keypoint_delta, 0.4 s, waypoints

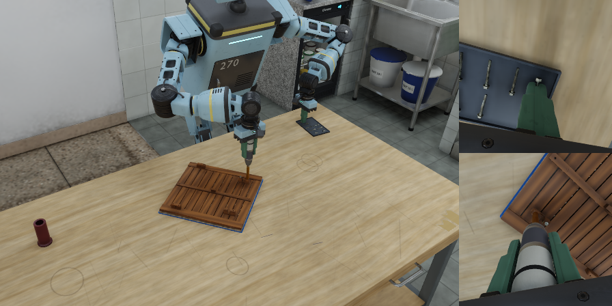R 97 982 1416, 1 100 0, -82 0 -57, 31. L 388 1128 1915, 0 100 0, -50 0 86, 0. Base. Camera 1143, 1 57 82, 100 -3 0

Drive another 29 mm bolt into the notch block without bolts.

R502494499475500485525500519 L501500500500501499500500499 B500500500
